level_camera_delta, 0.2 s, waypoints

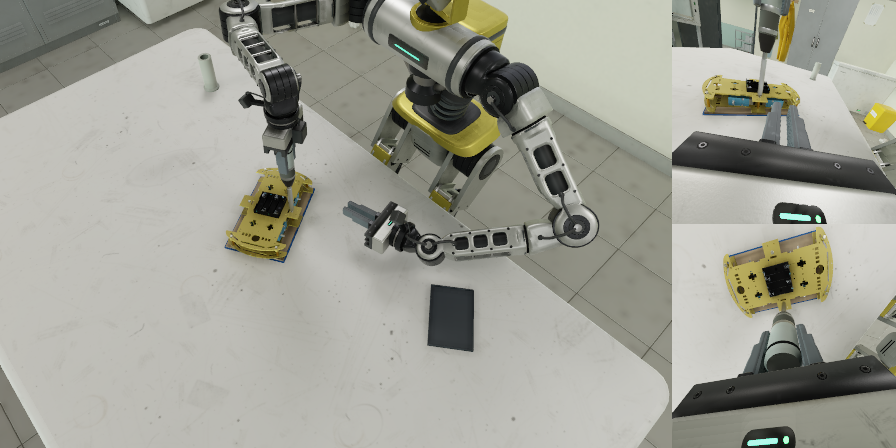R -114 842 793, -1 100 0, 28 0 96, 35. L 24 968 760, -82 3 57, 57 0 82, 10. Base. Camera 1822, -1 80 60, 100 1 0

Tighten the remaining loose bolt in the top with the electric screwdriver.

R500496500500500500490 L500500500500500500500 B500500500
